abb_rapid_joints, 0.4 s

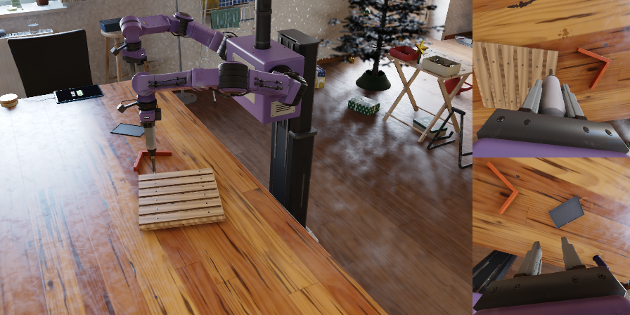R joints 119 67 76 105 62 123 -35, 473 -320 272, 0 0 -100, 50 -87 0, 40. L joints 117 21 61 86 91 88 10, 540 73 187, 1 -1 -100, -32 -95 0, 37. Torso joints 702. Base. Camera 883 1519 987, -37 -77 -52, -90 43 0
T_ROB_R: MoveAbsJ [119.0,66.8,75.9,105.2,61.6,123.2,-34.6], vmax, fine, tool0;
T_ROB_R: g_MoveTo 40.1;
T_ROB_L: MoveAbsJ [116.8,20.8,60.7,85.8,90.8,87.8,10.2], vmax, fine, tool0;
T_ROB_L: g_MoveTo 36.8;
Set_torso [702.3];
Set_base [0.0,0.0,0.0];

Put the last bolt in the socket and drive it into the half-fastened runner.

T_ROB_R: MoveAbsJ [119.0,66.8,75.9,105.3,61.6,123.2,-34.6], vmax, fine, tool0;
T_ROB_L: MoveAbsJ [116.2,20.8,60.6,85.9,90.6,87.1,10.8], vmax, fine, tool0;
T_ROB_L: g_MoveTo 27.2;
Set_base [0.1,-0.1,0.0];
